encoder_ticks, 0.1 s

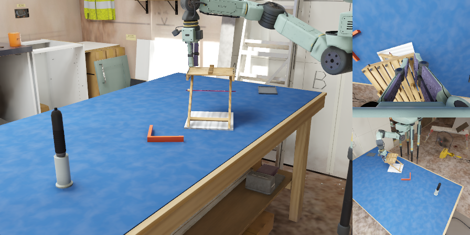R joints 20 114 -91 70 -66 99 40, 785 175 227, -3 -2 -100, 20 -98 1, 12. Torso joints 608. Base. Camera -122 1554 529, 56 -77 -32, -81 -58 -1
2276,3346,1017,2848,1294,3175,2509,12,608,0,0,2048

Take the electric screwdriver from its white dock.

2274,3348,1018,2845,1295,3178,2507,12,608,0,0,2048
